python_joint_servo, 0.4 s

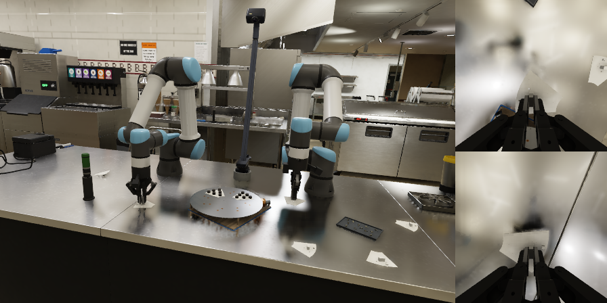R joints -9 10 132 142 90 -24, 491 -350 30, 0 0 -100, 27 -96 0, 7. L joints 1 -8 133 126 90 -84, 421 280 118, 1 1 -100, 100 8 1, 7. Camera 1476 231 532, -95 -21 -25, -23 97 5
right.servo_j([-0.152, 0.182, 2.304, 2.484, 1.570, -0.423])
right.gripper.move(0.007)
left.servo_j([0.021, -0.135, 2.321, 2.191, 1.575, -1.465])
left.gripper.move(0.007)

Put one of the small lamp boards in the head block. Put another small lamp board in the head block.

right.gripper.move(0.004)
left.servo_j([0.248, -0.058, 2.227, 2.176, 1.570, -1.883])
left.gripper.move(0.004)
